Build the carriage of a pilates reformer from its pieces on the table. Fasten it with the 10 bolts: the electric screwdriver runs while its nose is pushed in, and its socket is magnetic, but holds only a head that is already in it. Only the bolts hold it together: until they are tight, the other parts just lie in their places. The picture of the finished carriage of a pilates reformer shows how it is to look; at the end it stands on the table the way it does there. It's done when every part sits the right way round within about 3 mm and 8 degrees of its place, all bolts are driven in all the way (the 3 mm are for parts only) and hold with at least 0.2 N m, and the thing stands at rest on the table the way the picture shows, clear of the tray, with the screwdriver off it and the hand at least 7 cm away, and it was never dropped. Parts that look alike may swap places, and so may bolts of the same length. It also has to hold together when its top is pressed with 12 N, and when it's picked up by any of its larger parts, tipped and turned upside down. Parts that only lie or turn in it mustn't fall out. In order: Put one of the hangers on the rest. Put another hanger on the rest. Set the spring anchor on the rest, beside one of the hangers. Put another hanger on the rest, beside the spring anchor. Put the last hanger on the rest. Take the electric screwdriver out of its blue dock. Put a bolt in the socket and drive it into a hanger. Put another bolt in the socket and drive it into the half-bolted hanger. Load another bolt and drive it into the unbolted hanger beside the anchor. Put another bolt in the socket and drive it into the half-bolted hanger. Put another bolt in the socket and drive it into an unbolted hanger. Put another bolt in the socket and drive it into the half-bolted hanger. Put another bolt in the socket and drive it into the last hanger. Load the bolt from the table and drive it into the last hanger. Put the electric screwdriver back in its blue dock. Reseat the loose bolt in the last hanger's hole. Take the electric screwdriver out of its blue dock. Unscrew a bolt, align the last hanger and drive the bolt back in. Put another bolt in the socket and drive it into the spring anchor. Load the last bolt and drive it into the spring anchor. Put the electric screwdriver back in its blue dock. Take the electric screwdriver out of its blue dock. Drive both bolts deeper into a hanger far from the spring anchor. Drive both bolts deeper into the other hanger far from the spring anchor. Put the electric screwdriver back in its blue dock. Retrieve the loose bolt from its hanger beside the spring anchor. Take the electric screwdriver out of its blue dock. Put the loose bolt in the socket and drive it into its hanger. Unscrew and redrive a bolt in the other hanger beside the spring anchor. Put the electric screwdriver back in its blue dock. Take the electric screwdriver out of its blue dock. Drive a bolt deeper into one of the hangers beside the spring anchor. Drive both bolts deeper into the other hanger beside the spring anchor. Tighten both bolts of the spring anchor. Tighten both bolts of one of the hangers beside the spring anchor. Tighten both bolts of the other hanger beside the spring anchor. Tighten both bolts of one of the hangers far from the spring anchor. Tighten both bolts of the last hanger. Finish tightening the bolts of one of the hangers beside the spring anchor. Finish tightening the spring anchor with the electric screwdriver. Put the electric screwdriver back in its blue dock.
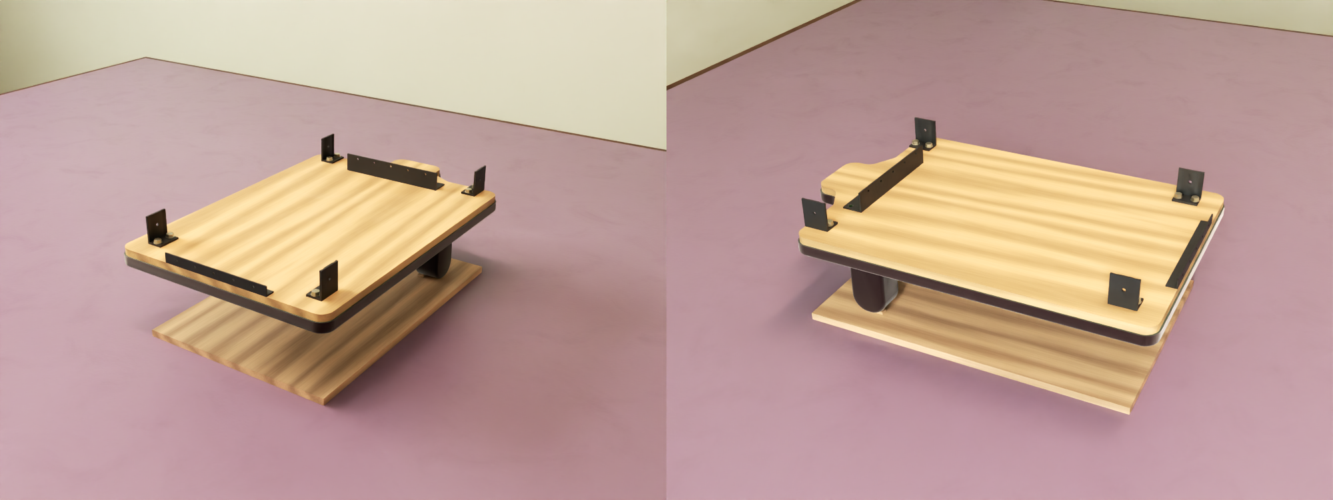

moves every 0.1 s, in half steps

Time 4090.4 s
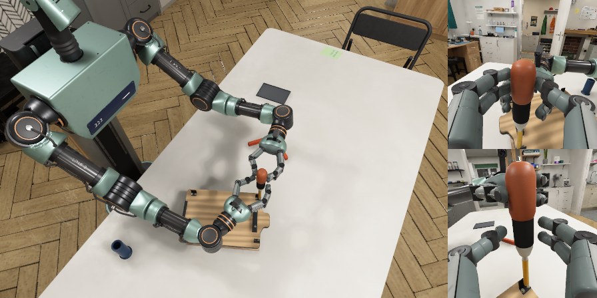C556 R519719362566497575575502434040t500471645i512528646m488528646e409712353 L521706364464505407407500536027t500523645i512479646m488479646e471709454

R482498499t500504500i500496500m500496500 L478500501
Rt500504500i500496500m500496500
Rt500504500i500496500m500496500 Lm500527489
R497496502t500504500i500496500m500496500
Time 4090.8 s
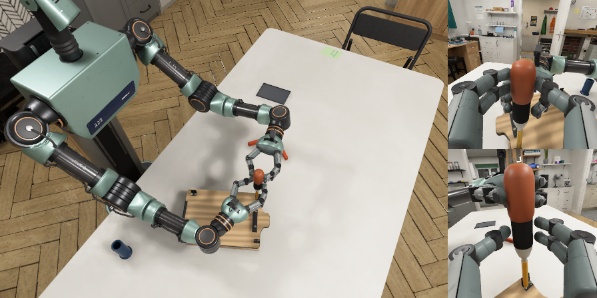C556 R517719361566497575575502434031t500476645i512523646m488523646e408714353 L519707364464505407407500536027t500523645i512479646m488479646e470711455

Rt500504500i500496500m500496500
Rt500504500i500496500m500496500
Rt500501500i500501500m500501500
Rt500512496i500491497m500491497
Rt500524489i500481493m500481493
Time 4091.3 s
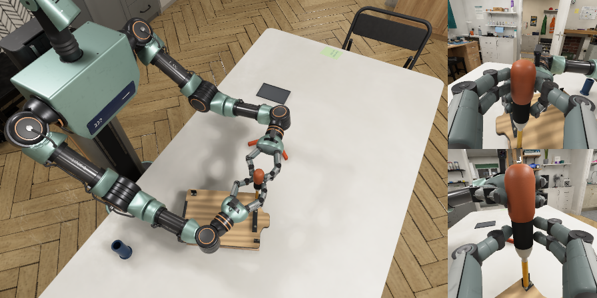C556 R517719362566497575575502434026t500479645i512522646m488522646e407714353 L519707364464505407407500536027t500523645i512479646m488479646e470711455

Rt500532483i500474489m500474489
hold
Ri500474489m500474489
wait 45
Rt500530485 L497496502
R496498505 L496498505
